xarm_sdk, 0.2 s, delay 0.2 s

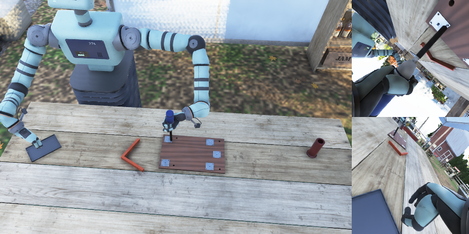R 549 -172 847, 0 0 -100, 49 87 0, 4, tips 14 27 90, 15 51 92, 5 36 62. L 475 415 920, 90 -42 -7, 43 90 11, 0, tips 31 -55 86, 17 -30 60, 5 -28 60. Base. Camera 1201 517 1905, -63 -5 -77, -7 100 0
right.set_servo_cartesian([549.1, -172.4, 846.6, 180.0, 0.2, 150.6])
right.set_gripper_position(44)
right.move_thumb(14.4, 27.0, 90.4)
right.move_index(15.1, 51.5, 91.7)
right.move_middle(5.1, 36.1, 62.2)
left.set_servo_cartesian([474.9, 414.5, 919.6, 122.3, 82.4, 97.1])
left.set_gripper_position(0)
left.move_thumb(30.8, -54.9, 85.6)
left.move_index(16.6, -29.6, 59.8)
left.move_middle(5.1, -28.3, 59.7)
base.move(0.0, 0.0, 0.0)

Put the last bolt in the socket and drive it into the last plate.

right.set_servo_cartesian([548.7, -172.5, 846.9, 180.0, 0.2, 150.6])
right.set_gripper_position(45)
right.move_thumb(14.4, 27.1, 90.4)
right.move_index(15.0, 51.4, 91.5)
right.move_middle(4.8, 36.2, 61.8)
left.set_servo_cartesian([475.8, 413.4, 917.6, 123.9, 82.2, 98.7])
left.move_thumb(28.3, -63.2, 79.8)
left.move_index(17.7, -36.6, 42.8)
left.move_middle(5.3, -37.3, 47.7)
